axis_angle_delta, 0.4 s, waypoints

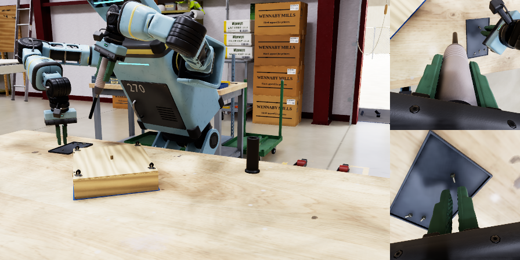R 422 -145 796, -4 -8 -100, 90 -45 0, 9. L 371 53 1049, 19 -29 -94, -4 -96 29, 33. Base. Camera 1254 1146 1168, -77 -60 -22, -61 79 -1

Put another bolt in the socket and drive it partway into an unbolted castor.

right position: 0.1 -0.1 -0.1; rotation: 0.09 -0.10 0.99 0.5; gripper: 1.0
left position: 0.0 0.0 0.1; rotation: -0.76 -0.65 -0.01 0.1; gripper: 0.1
base: 0.0 0.0 0.0
